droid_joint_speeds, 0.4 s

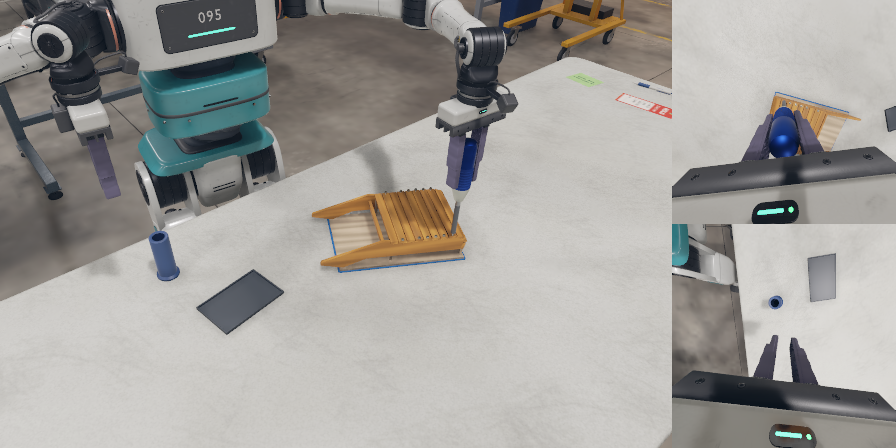R joints 85 65 -64 121 -81 109 -33, 369 -290 271, 0 0 -100, 100 0 0, 22. L joints 93 37 -87 60 -91 94 -155, 595 314 211, 1 0 -100, 3 -100 0, 37. Torso joints 367. Base. Camera 1227 -339 809, -67 39 -63, 51 86 0

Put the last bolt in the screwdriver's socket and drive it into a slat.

[0.00, 0.00, 0.00, 0.00, 0.00, 0.00, 0.00, 0.83, 0.00, -0.01, 0.00, -0.01, 0.00, 0.00, 0.00, 0.79, 0.000, 0.000, 0.000, 0.000]
